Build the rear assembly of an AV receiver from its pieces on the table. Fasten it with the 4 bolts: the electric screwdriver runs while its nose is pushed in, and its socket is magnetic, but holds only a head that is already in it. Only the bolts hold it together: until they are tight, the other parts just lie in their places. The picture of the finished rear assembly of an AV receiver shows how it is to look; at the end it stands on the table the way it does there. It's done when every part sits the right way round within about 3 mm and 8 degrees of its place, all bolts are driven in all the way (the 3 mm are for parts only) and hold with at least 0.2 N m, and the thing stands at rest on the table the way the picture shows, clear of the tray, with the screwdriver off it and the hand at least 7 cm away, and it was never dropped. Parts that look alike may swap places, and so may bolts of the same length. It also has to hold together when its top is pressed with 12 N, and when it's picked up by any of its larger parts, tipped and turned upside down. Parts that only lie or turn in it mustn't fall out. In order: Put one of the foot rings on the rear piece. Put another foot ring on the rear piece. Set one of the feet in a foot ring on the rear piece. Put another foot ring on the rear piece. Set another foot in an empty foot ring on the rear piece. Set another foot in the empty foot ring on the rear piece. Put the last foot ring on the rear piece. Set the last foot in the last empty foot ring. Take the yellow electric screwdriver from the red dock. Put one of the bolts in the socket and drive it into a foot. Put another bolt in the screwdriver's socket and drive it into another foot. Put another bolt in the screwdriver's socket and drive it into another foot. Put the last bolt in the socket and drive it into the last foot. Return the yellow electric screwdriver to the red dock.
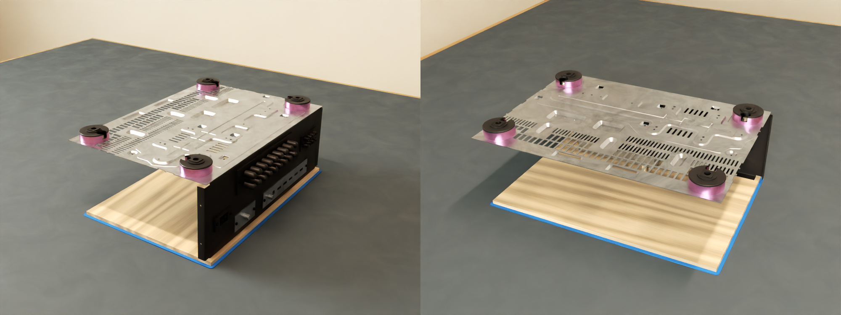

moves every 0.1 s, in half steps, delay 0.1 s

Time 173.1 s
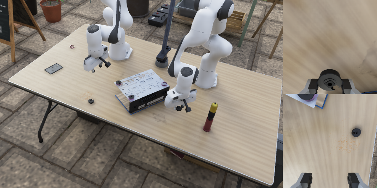C543 R436762581500600500444500417056e466646675 L572791529501600500406501466036e608651590

R397494544500510500500 L488454523500512500500
R399496548500510500500 L487454525500512500500
R401496553501510502500 L489456529502512499500
R406498558501508502500 L489456529500512500500
R407500562501508502500 L485458531500512500500
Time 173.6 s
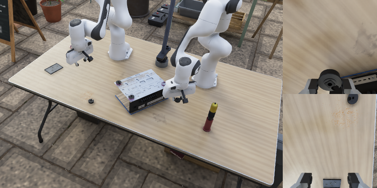C543 R412760593500600500438500421056e463645677 L569780535501600500403501475036e618647597

R410500567501510502500 L483460530500512500500
R415500569501510502500 L482462532502514499500
R419502574500510500500 L481462535502514499500e543496522
R421504577500510500500 L480466538502512499500
R423504581501510502500 L478470539501512502500
